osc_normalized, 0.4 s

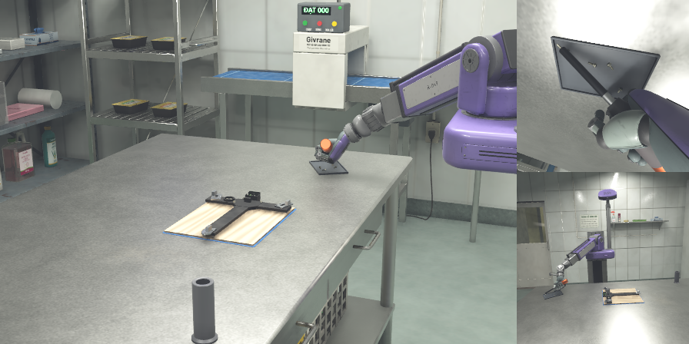R 625 -326 71, 100 2 -1, -1 18 -98, 0, tips 36 65 102, 19 31 74, 6 29 74, -9 25 71, -20 27 71. Base. Camera -70 1789 652, 37 -89 -28, -92 -38 -1

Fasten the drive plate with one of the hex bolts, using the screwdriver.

[-0.050, 0.081, 0.082, -0.207, 0.033, 0.147, 1.00, 0.000, 0.000, 0.000, 0.000, 0.000, 0.000, 0.000, 0.000, 0.000, 0.004, 0.000, -0.006, 0.000, 0.000, 0.000, 0.000, 0.000, 0.000]
